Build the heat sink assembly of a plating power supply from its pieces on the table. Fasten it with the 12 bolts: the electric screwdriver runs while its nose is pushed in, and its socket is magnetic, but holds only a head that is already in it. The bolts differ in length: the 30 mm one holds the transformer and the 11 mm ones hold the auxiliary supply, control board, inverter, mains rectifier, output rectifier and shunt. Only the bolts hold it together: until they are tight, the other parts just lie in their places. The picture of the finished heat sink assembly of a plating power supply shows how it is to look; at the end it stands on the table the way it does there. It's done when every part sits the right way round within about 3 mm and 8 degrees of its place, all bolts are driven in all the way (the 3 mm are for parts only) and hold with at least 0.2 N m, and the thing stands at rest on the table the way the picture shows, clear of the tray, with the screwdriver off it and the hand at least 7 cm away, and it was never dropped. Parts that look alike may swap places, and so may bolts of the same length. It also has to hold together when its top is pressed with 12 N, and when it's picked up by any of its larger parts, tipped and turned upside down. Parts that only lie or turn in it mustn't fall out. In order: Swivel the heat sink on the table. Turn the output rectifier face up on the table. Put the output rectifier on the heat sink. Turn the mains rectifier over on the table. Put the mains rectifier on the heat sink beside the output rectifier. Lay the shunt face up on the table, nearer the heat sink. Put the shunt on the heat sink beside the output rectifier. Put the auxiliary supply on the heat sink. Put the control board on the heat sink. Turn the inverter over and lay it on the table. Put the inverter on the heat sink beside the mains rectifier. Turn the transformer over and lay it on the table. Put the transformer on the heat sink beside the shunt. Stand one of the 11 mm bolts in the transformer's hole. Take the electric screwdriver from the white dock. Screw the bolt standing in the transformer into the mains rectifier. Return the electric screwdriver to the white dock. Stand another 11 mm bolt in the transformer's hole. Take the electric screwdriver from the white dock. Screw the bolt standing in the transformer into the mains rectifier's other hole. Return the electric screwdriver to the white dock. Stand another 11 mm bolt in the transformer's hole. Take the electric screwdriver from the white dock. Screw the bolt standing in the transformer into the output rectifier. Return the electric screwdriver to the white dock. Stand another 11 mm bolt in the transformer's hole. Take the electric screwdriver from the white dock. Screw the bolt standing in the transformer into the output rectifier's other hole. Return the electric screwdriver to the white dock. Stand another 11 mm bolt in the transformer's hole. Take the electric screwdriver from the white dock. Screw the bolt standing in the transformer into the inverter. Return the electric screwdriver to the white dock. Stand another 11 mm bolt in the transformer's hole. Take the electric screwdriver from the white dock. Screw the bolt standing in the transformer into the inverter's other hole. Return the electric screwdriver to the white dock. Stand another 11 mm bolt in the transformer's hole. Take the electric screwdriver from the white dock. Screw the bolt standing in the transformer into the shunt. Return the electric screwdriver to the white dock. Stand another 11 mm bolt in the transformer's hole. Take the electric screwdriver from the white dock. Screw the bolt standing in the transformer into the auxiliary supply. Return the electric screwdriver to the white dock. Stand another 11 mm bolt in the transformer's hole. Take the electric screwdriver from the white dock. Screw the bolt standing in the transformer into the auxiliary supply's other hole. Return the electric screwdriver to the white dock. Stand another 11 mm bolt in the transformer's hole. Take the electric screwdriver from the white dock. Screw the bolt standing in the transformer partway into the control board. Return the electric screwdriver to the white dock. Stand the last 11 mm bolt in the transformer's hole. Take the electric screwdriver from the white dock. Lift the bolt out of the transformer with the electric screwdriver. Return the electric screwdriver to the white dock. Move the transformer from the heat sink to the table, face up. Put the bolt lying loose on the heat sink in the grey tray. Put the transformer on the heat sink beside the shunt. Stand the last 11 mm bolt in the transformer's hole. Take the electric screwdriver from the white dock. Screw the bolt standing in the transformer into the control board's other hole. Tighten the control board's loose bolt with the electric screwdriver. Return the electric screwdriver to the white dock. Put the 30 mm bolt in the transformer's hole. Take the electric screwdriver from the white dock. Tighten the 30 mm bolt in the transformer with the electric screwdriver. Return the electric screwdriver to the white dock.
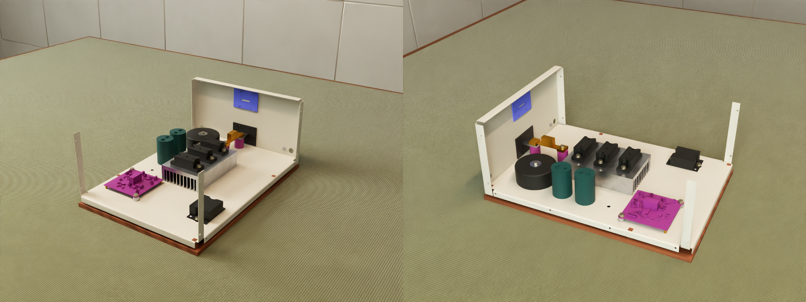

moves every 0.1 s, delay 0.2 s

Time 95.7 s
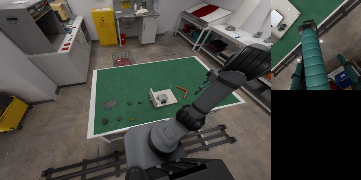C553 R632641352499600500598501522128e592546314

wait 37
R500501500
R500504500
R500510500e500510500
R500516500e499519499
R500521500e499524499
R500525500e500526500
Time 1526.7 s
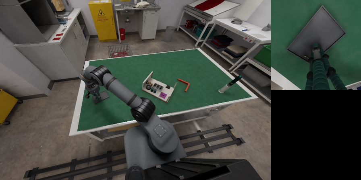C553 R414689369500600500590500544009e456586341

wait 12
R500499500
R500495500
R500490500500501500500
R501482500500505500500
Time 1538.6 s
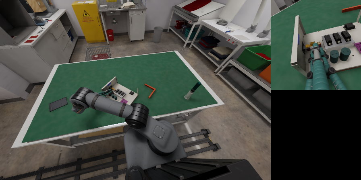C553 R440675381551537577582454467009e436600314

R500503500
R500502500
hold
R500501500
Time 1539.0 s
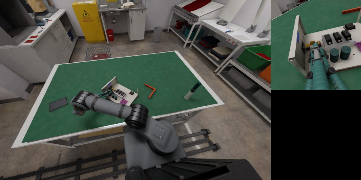C553 R440676380552533579581453466009e435604313

hold
R500501500
R500501500
R500501500
R500502500
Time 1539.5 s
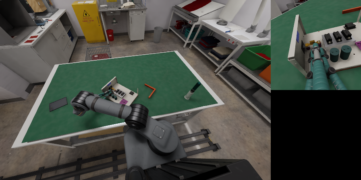C553 R440677380552533579582453466009e434605313

hold
hold
R500501500
hold
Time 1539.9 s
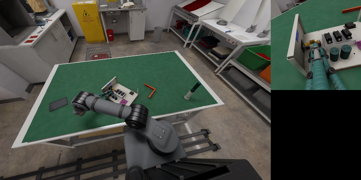C553 R440678380552533579581453466009e434605313

hold
hold
hold
hold
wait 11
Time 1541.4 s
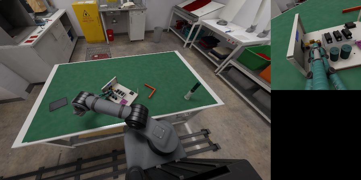C553 R440678380552533579582453466009e434605313

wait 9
R500500501500501500505
hold
hold
R500500499
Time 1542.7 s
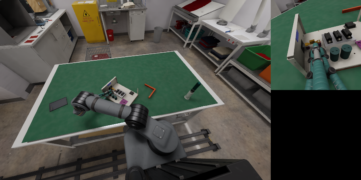C553 R440678381552533579581453466013e434606313

hold
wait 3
R500499500
R499497499
R498494497500500500506
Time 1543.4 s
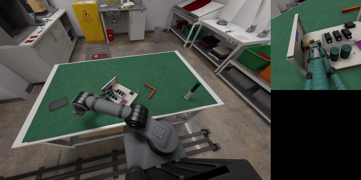C553 R440678380552533579581453466014e434606313

R498489496
R499484496
R503476496498500501500
R508470496496500502540
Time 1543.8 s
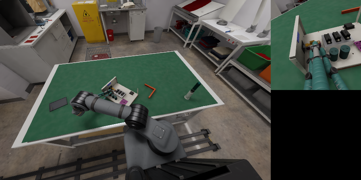C553 R439675379552533579581453466021e434603312

R516465497494500504540
R522462499493500505536
R526460500492501505500
R527459500491501505500
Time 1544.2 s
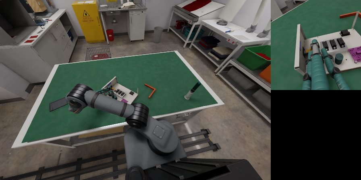C553 R443663378550539577583454469035e440586312

R527459499491501505500
R528459499491502505500
R527460499491502505500
R528462499490501506500
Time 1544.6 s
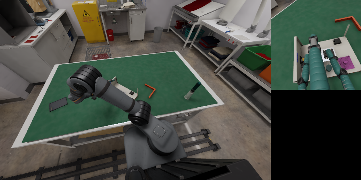C553 R453647378546551572587457475062e458561314

R532469499489501507500
R538478499488501507500
R543488500486501508500
R547496500484501509500
